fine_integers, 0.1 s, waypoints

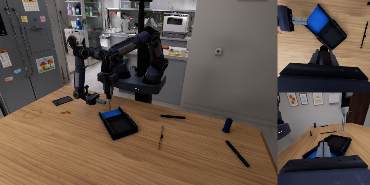R 448 -90 115, 0 100 -10, 100 0 1, 3. L 550 20 268, 0 0 -100, 1 100 0, 32. Base. Camera 1301 503 723, -83 -32 -46, -37 93 3
44779,-9009,11492,-12794,-12812,-11691,251,55022,1987,26823,-113,-31401,-28,3205,0,0,0

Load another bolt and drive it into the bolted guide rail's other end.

44740,-9065,11501,-12931,-12822,-11592,530,48498,-3592,28895,-97,-31374,104,12,67,-73,0
